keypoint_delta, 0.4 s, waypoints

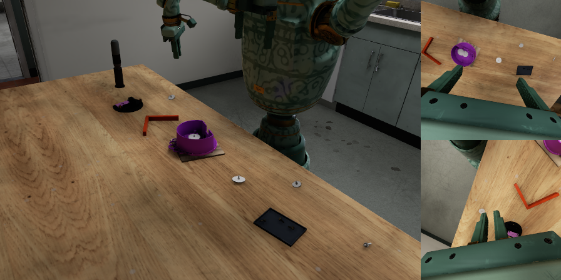R -120 399 1306, 10 98 15, -27 17 -95, 13. L 121 241 943, 0 100 0, 57 0 -82, 110. Base. Camera 649, 1 52 86, 100 -2 0

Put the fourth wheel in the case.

R465579545523492511498498525 L500500500
